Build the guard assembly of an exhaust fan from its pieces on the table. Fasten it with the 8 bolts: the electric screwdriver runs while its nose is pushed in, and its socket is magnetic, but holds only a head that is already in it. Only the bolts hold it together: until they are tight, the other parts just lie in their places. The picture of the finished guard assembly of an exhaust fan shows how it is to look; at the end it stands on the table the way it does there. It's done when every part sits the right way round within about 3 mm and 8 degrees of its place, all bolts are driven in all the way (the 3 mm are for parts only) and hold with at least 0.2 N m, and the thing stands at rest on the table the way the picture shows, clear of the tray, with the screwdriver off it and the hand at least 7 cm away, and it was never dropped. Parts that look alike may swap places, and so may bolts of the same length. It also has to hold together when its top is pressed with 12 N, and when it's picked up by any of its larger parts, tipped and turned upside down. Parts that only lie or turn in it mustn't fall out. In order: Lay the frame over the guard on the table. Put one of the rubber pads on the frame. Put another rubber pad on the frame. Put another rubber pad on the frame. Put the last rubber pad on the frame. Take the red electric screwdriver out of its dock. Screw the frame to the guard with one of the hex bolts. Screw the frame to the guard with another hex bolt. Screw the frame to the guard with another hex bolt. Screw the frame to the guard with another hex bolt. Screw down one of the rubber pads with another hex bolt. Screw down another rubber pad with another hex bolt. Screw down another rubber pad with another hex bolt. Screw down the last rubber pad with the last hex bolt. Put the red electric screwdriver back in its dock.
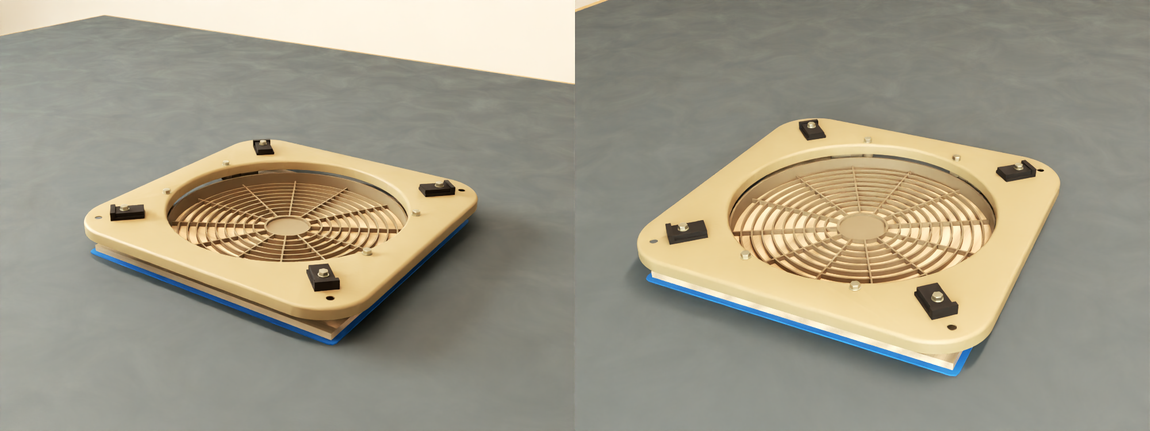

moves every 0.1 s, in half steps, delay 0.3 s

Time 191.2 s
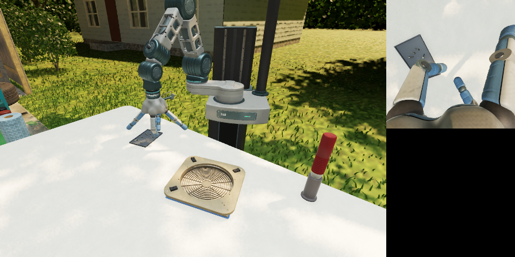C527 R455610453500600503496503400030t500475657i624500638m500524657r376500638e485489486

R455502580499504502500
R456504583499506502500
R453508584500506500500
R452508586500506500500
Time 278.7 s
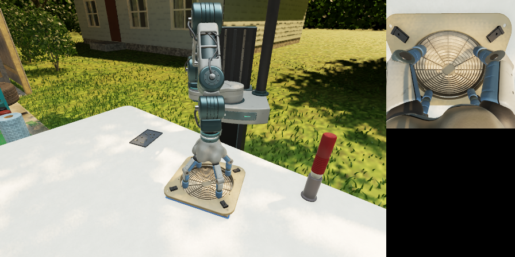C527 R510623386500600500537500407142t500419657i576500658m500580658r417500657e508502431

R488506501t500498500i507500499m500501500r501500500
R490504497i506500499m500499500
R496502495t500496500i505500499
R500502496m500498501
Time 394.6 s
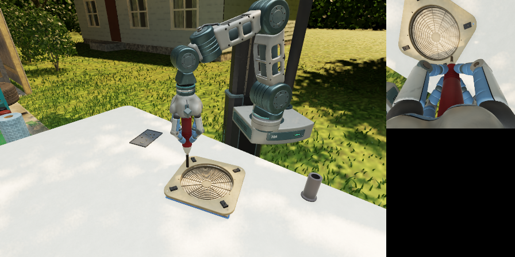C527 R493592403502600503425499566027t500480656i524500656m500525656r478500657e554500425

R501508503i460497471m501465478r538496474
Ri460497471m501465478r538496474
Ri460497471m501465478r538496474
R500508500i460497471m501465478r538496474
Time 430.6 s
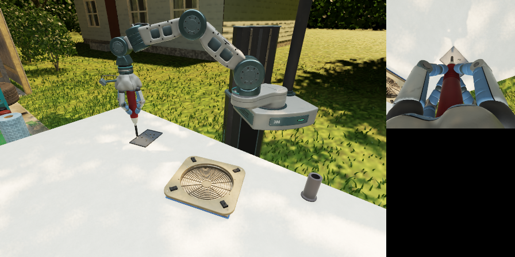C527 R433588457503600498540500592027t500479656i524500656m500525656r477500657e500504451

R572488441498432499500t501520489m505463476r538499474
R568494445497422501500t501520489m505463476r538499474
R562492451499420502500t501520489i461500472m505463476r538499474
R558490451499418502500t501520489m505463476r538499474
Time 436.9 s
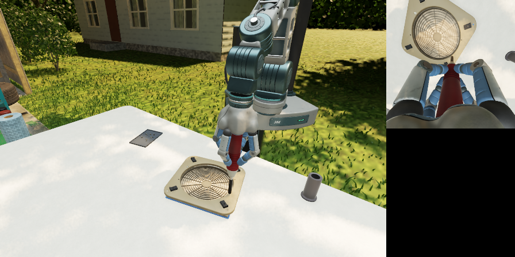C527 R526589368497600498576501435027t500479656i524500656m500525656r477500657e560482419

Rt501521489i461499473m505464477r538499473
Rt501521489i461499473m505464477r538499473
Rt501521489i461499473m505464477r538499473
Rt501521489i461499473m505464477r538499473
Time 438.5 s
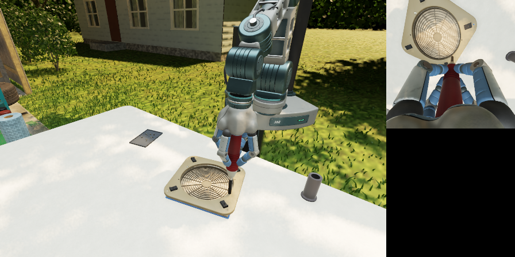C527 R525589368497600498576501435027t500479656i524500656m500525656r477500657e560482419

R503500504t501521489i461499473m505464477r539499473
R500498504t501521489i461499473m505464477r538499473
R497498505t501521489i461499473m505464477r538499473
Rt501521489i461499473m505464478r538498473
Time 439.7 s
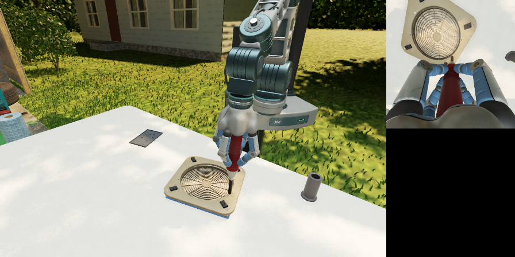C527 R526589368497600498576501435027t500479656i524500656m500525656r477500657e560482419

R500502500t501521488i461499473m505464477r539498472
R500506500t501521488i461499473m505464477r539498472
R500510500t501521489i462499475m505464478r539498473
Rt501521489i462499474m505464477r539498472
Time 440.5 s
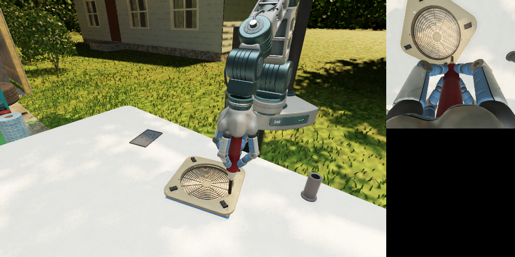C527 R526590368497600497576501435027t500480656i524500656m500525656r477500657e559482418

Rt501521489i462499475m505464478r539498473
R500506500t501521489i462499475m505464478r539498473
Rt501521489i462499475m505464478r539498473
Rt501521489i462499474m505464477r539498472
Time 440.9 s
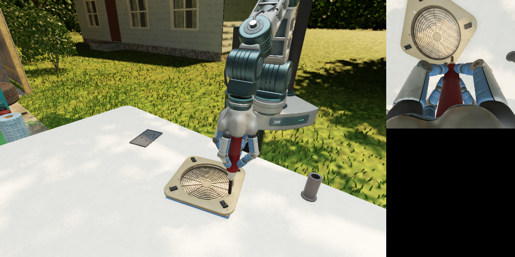C527 R526590368497600497576501435027t500480656i524500656m500525656r477500657e559482418

R500506500t501521489i462499474m505464477r539498472
Rt501521489i462499475m505464478r539498473
Rt501521489i462499475m505464478r539498473
R500506500t501521489i462499475m505464477r539498472
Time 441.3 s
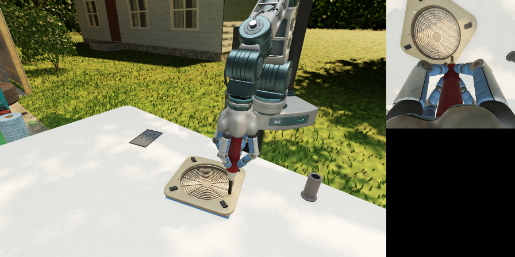C527 R525590368497600497576501435027t500480656i524500656m500525656r477500657e559482418

Rt501521489i462499475m505464477r539498472
Rt501521489i462499475m505464477r539498472
R500506500t501521489i462499475m505464477r539498472
Rt501521489i462499475m505464477r539498472
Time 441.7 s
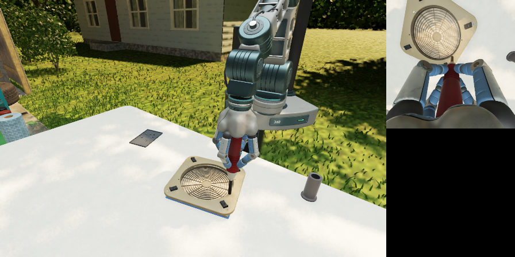C527 R525591368497600497576501435027t500480656i524500656m500525656r477500657e559482418

Rt501521489i462499475m505464477r539498472
R500506500t501521489i462499475m505464477r539498472
Rt501521489i462499475m505464477r539498472
Rt501521489i462499475m505464477r539498472
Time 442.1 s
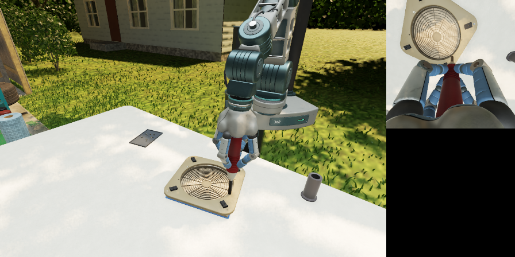C527 R525591368497600497576501435027t500480656i524500656m500525656r477500657e559482418

R500506500t501521489i462499475m505464477r539498472
Rt501521489i462499475m505464477r539498472
R502506501t501521489i462499475m505464477r539498472
Rt501521489i462499475m505464477r539498472
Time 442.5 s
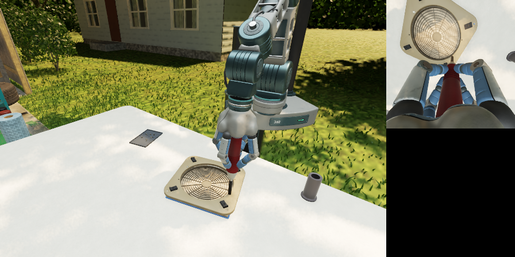C527 R525591368497600497576501435027t500480656i524500656m500525656r477500657e559482418

R500506500t501521489i462499475m505464477r539498472
Rt501521489i462499475m505464477r539498472
R500506500t501521489i462499475m505464477r539498472
Rt501521489i462499475m505464477r539498472
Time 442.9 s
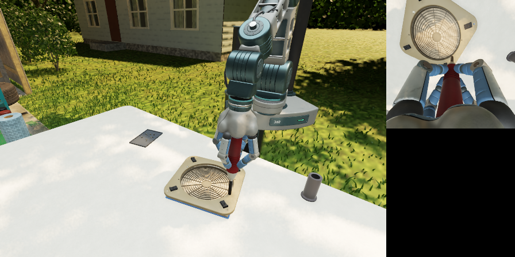C527 R526591368497600497576501435027t500480656i524500656m500525656r477500657e559482418

Rt501521489i462499475m505464477r539498472
R500508500t501521489i462499475m505464477r539498472
Rt501521489i462499475m505464477r539498472
Rt501521489i462499475m505464477r539498472
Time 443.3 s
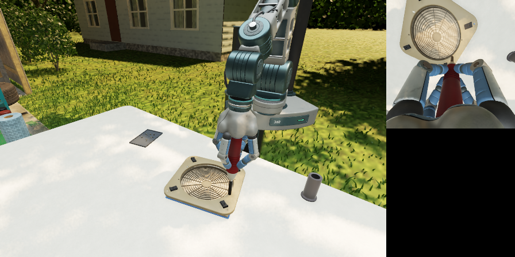C527 R526591368497600497576501435027t500480656i524500656m500525656r477500657e559482418

Rt501521489i462499475m505464477r539498472
Rt501521489i462499475m505464477r539498472
Rt501521489i462499475m505464477r539498472e484500505
Rt501521489i462499475m505464477r539498472
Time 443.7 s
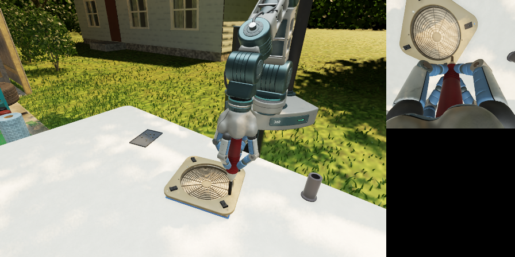C527 R525592368497600497576501435027t500480656i524500656m500525656r477500657e559482417

Rt501521489i462499475m505464477r539498472
Rt501521489i462499475m505464477r539498472
Rt501521489i462499475m505464477r539498472
Rt501521489i462499475m505464477r539498472
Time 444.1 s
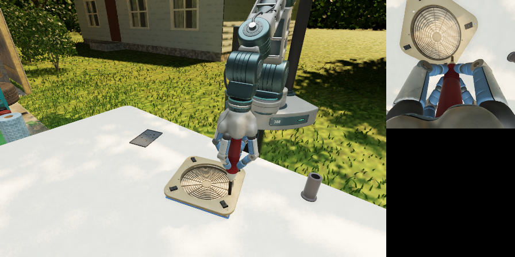C527 R525591368497600497576501435027t500479656i524500656m500525656r477500657e557482418

Rt501521489i462499475m505464477r539498472
Rt501521489i462499475m505464477r539498472
Rt501521489i462499475m505464477r539498472
R500508500t501521489i462499475m505464477r539498472
Rt501521489i462499475m505464477r539498472
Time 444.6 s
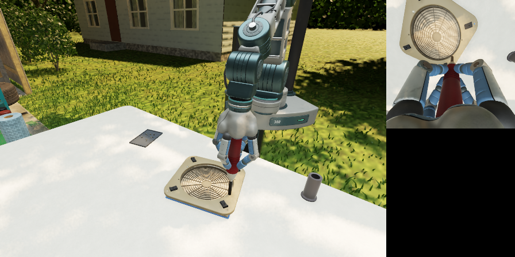C527 R526592368497600497576501435028t500479657i524500656m500526656r477500657e557482418

Rt501521489i463499475m505464477r539498472
Rt501521489i463499475m505464477r539498472
Rt501521489i463499475m505464477r539498472
Rt501521489i463499475m505464477r539498472
Rt501521489i463499475m505464477r539498472
Rt501521489i463499475m505464477r539498472
Rt501521489i463499475m505464477r539498472
Rt501521489i463499476m505464478r539498472
Rt501521489i463499476m505464478r539498472
Rt501518491i465498478m505467480r537498474
Rt501513494i472498484m506474486r530498481
R502506501t501508497i480498491m506483492r523498488
Rt500505498i487498494m506489495r516498492
Rt500503499i490498496m504493497r512499494
Rt500502499i493498497m503495498r509499496
Rt500501499i494498498m503497499r507500497
Rt500501500i496498499m502498500r506500498
R499506502t500501500i497499499m502499500r505500498
Rt500501500i498499499m501499500
Ri498499500m501499500r504500499
Rt500501500i498499500m501499500
Ri498499500m501499500r503500499
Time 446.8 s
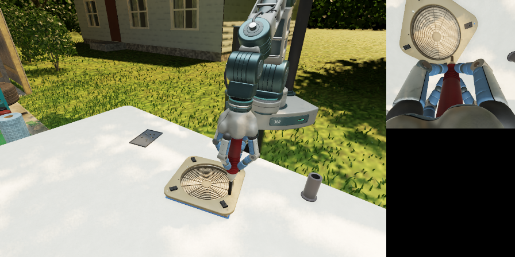C527 R526592368497600497576501435031t500478657i525500657m500527657r476500658e557482418

Rt501500500i498499500m501499500
Ri498499500m501499500
Rt500504498i491499497m501492497r510500496
R502506501t500513493i477499489m501479490r522500489
Rt500522488i465499479m501466481r535500479
R500506500t500525486i461499474m501462477r539500474
R500506500t500524486i461499474m501463477
Ri461499474m501463476
Ri461499474m501464476
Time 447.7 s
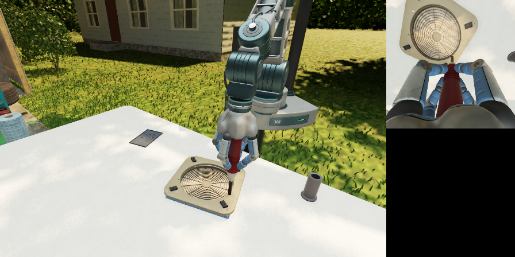C527 R525592368497600497576501435027t500479656i525500657m500525656r478500657e557482418

Ri461499474m501464476
Ri461499474m501464476
Ri461499474m501464476
Ri461499474m501464476
Ri461499474m501464477
Ri461499474m501464477
Ri461499474m501464477
Ri461499474m502464477
Ri461499474m502464477
Ri461499474m502464477
Ri461499474m502463477
Rt500523487i461499474m502463477
Ri461499474m502463477
Ri461499474m502463477
Ri461499474m502463477
Ri461499474m502463477
Ri461499474m502463477
Ri461499474m502463477
Ri461499474m502463477
Ri461499474m502463477
Ri461499474m502463477
Ri461499473m502463476
Ri461499473m502463476
Ri461499473m502463476
Rm502463476
Ri461499473m502463476
Ri461499473m503463476
Ri461499473m503463476
Ri461499473m503463476
Ri461499473m503463476
Ri461499473m503463476
Ri461499473m503463476
Ri461499473m503463476
Ri461499473m503463476
R501490503t501523487i461499473m503463476
R500468504500502500500t501523487i461499473m503463476
R485460524500524500500t501523487i461499473m503463476
R462464550499556497500t501523487i461499473m503463476
R446482567497580496500t501523487i461499473m503463476
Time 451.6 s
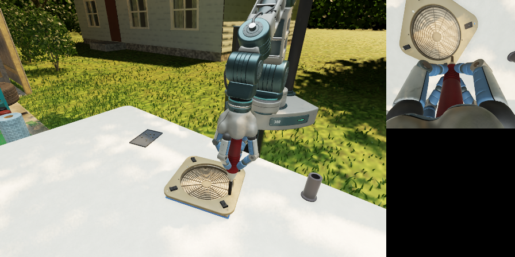C527 R525591368497600497576501435027t500479656i524500657m500525656r478500657e557482419

R438496569497590496500t501523487i460499473m503463476
R439502567497592496500t501523487i460499473m503463476r538500475
R439502572497592496500t501523487i460499473m503463476
R440500575497592496500t501523487i460499473m503463476
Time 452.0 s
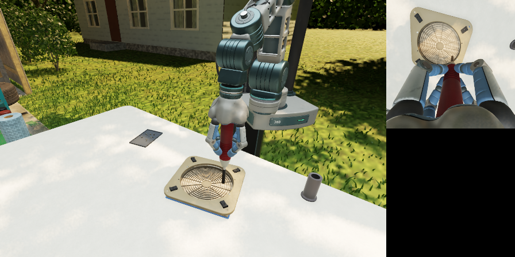C527 R519585377497600497550499413027t500479656i524500657m500525656r478500657e559481426

R441498573500590496500i460499473m503463476
R444496572500590496500i460499472m503463476
R444496572499592497500i460499472m503463476
R446496571499592497500t501522487i460499472m503463476
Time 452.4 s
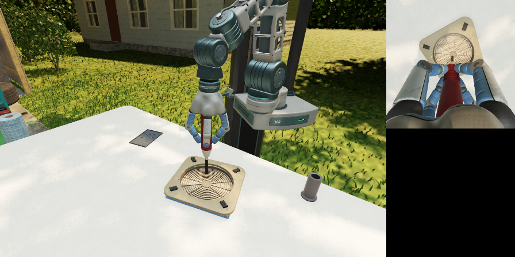C527 R505586393498600497477497403027t500479656i524500657m500525656r478500657e554481430

R443498569499592497500t501522487i460499472m503463476
R440500566499590497500t501522487i460499472m503463476
R441502564499592497500i460499472m503463476
R444500563499592497500t501522488i460499472m503463476
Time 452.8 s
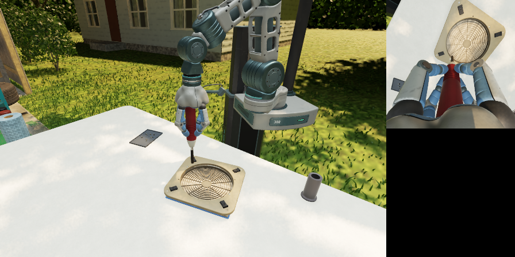C527 R495586406499600497427497431027t500479656i524500657m500525656r478500657e550481432

R446498564499592497500t501522488i460499472m503463476r537500475
R446498564499590497500t501522488i460499472m503463476
R445500561501592498500t501522488i460499472m503463476
R443502560501592498500t501522488i460499472m503463476
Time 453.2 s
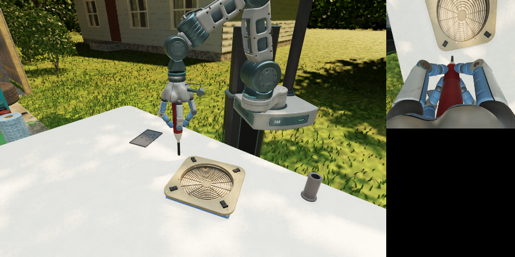C527 R481586421500600497400500499027t500479656i524500657m500525656r478500657e540483435

R443502560501592498500t501522488i460499472m503463476
R443502560499592497500t501522488i460499472m503463476
R441502559499592497500t501522488i460499472m503463476
R438502558501590498500t501522488i460499472m503463476
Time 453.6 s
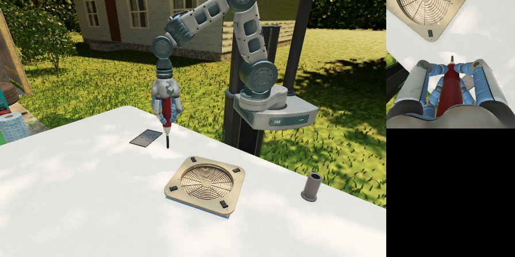C527 R469587434500600497421502561027t500479656i524500657m500525656r478500657e530485439

R436500561501590498500t501522488i460499472m503463476
R437498564501592498500t501522488i460499472m503463476
R438498566501592498500t501522488i460499472m503463476
R438498566501592498500t501522488i460499472m503463476
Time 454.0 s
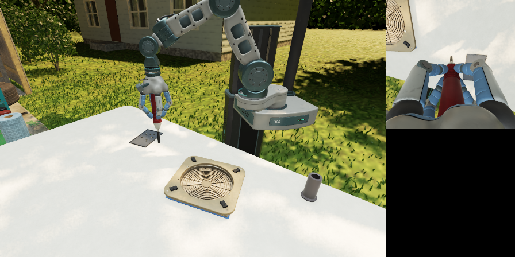C527 R456588446501600497475503597027t500479656i524500656m500525656r477500657e518490445

R437500568502590496500t501522488i460499472m503463476
R443506560501578498500t501522488i460499472m503463476
R455512546503562499500t501522488i460499472m503463476
R473516526502540501500t501522488i460499472m503463476
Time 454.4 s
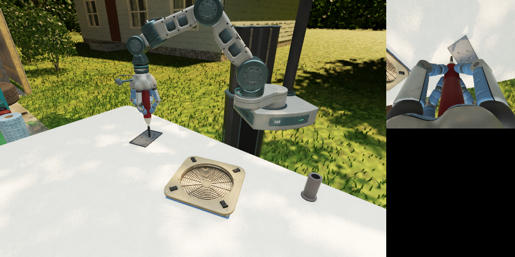C527 R443588460502600497540502592027t500479656i524500656m500525656r477500657e507498453

R485518510t501522488i460499472m504463476
R495516502499504502500t501522488i460499472m504463476
R500510500t501522488i460499472m504463476
R503506499t501522488i460499472m504463476
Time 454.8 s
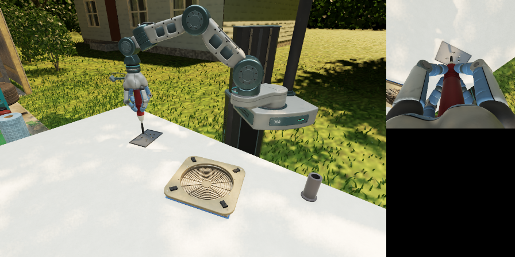C527 R435591468502600497572500569027t500479656i524500656m500525656r477500657e500503458

R503504499t501522488i460499472m504463476
R501502498t501522488i460499472m504463476
Rt501522488i460499472m504463476r537499476
Rt501522488i460499472m504463476
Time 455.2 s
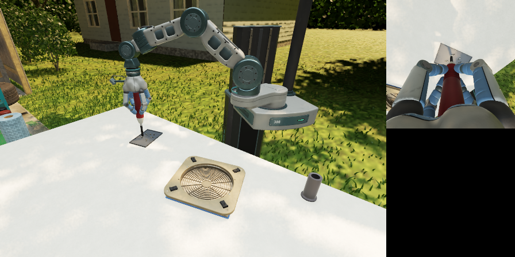C527 R435594468502600497573501569027t500479656i524500656m500525656r477500657e500504458

Rt501522488i460499472m504463476
Rt501522488i460499472m504463476
Rt501522488i460499471m504463475
Rt501522488i460499471m504463475
Rt501522488i460499471m504463475
Rt501522488i461499473m504463476
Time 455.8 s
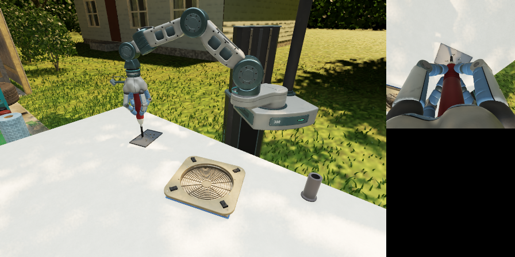C527 R435594468502600497572501569027t500479656i524500656m500525656r477500657e500504458

Rt501522488i461499473m504463476
Rt501522488i460499472m504463475
Rt501522488i460499472m504463476
Rt501522488i460499472m504463476
Rt501522488i460499472m504463475
Rt501522488i460499472m504463475
Rt501522488i460499472m504463475
Rt501522488i460499472m504463475
Rt501522488i460499472m504463475
Rt501522488i460499472m504463475
Rt501522488i460499472m504463475
Rt501522488i460499472m504463475
Rt501522488i460499472m504463475
Rt501522488i460499472m504463475
Rt501522488i460499472m504463475
Rt501522488i460499472m504463475
Rt501522488i460499472m504463475
Rt501522488i460499472m504463475
Rt501522488i460499472m504463475
R502494501501502498500t501522488i460499472m504463475
R504490500502502496500t501522488i460499472m504463475
R504490500504500497500t501522488i460499472m504463475
Rt501522488i460499472m504463475
R503496499501500498500t501522488i460499472m504463475r537499475
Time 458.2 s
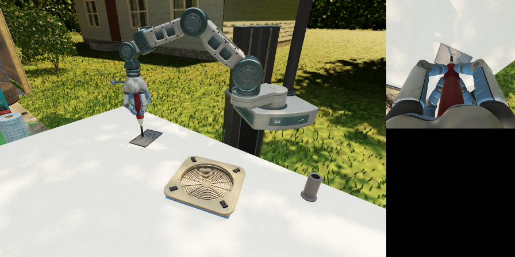C527 R435594468502600497573500569027t500479656i524500656m500525656r477500657e500504458

Rt501522488i460499472m504463475r537499475
Rt501522488i460499472m504463475
R500496500t501522488i460499472m504463475
Rt501522488i460499472m504463475
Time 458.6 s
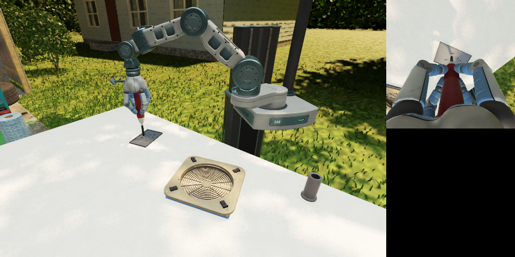C527 R435593468504600499573498568027t500479656i524500656m500525656r477500657e500504457

Rt501522488i460499472m504463475
Rt501522488i460499472m504463475
Rt501522489i460499472m504463476r537499476
Rt501521489i460499472m504463476r537499476
Rt501522489i460499472m504463476r537499476
Rt501522488i460499471m504463475r537499475
Rt501522488i460499471m504463475r537499475
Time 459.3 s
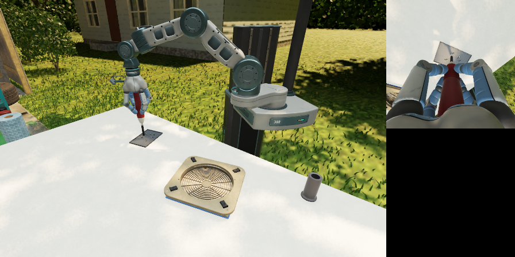C527 R435593468504600499573498568027t500479656i524500656m500525656r477500657e500504457

Rt501522488i460499471m504463475r537499475
Rt501522488i460499472m504463476r537499476
Rt501522488i460499472m504463476r537499476
Rt501522488i460499472m504463476r537499476
Rt501522488i460499471m504463475r537499475
Rt501522488i460499471m504463475r537499475
Rt501522488i460499472m504463476r537499476
Rt501522488i460499472m504463476r537499476
Rt501522488i460499472m504463476r537499476
Rt501522488i460499471m504463475r537499475
Rt501522488i460499471m504463475r537499475
R497500501t501522488i460499472m504463476r537499476
R493504501t501522488i460499472m504463476r537499476
R490506502t501522488i460499472m504463476r537499476
R489504499t501522488i460499471m504463475r537499475
R491504500t501522488i460499471m504463475r537499475
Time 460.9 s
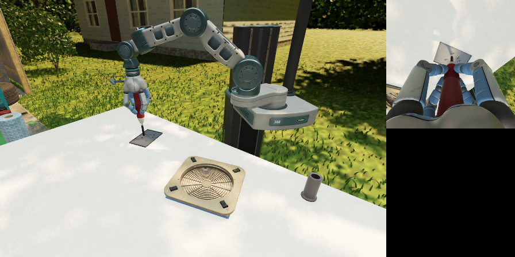C527 R435594468504600499573498568027t500479656i524500656m500525656r477500657e499505457

R496502500t501522488i460499472m504463476r537499476
R498502499t501522488i460499472m504463476r537499476
R501500498t501522488i460499472m504463476r537499476
R501500498t501522488i460499471m504463475r537499475
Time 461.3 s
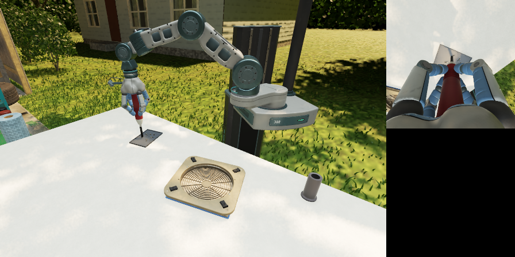C527 R433595468504600499573498568027t500479656i524500656m500525656r477500657e497506458

Rt501522488i460498472m504463476r537499476
Rt501522488i460498472m504463476r537499476
Rt501522488i460498472m504463476r537499476
Rt501522488i460498472m504463476r537499476
Rt501522488i460498472m504463476r537499476
